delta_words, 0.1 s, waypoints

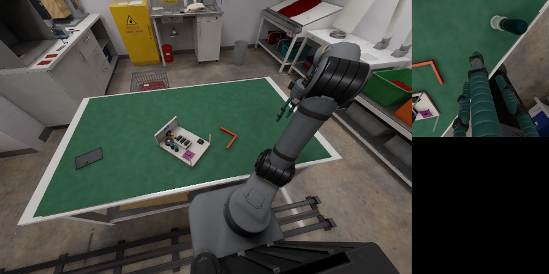R 406 504 485, -1 100 0, 100 1 -6, 62. Base. Camera 771, 0 80 60, 100 0 0

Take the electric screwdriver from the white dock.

R right 102 down 9 near 1 tipaway 2 tipright 2 B500500500
